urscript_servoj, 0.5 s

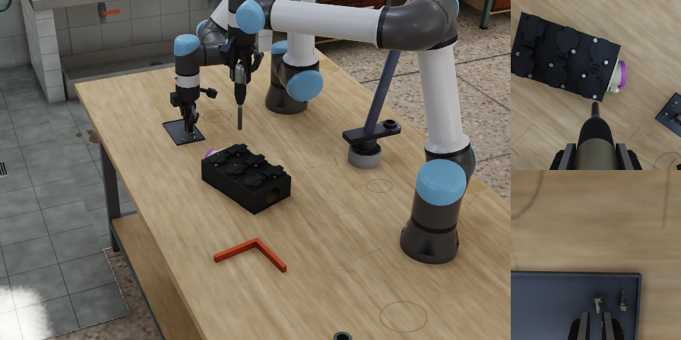R joints -9 3 138 141 90 -10, 449 -344 803, 1 0 -100, -2 100 0, 10. L joints 49 16 78 94 92 85, 365 -124 1066, 2 2 -100, 59 -80 0, 34. Camera 1084 1538 1946, -35 -76 -55, -91 41 2
servoj([-0.1527, 0.0581, 2.4045, 2.4677, 1.5718, -0.1775]) # right
rq_move(225) # right
servoj([0.8550, 0.2817, 1.3557, 1.6413, 1.5988, 1.4922]) # left
rq_move(155) # left

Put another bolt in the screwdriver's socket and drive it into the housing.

servoj([-0.1541, 0.0574, 2.4052, 2.4679, 1.5705, -0.1789]) # right
servoj([0.9194, 0.3441, 1.2477, 1.5936, 1.5905, 1.6006]) # left
rq_move(183) # left
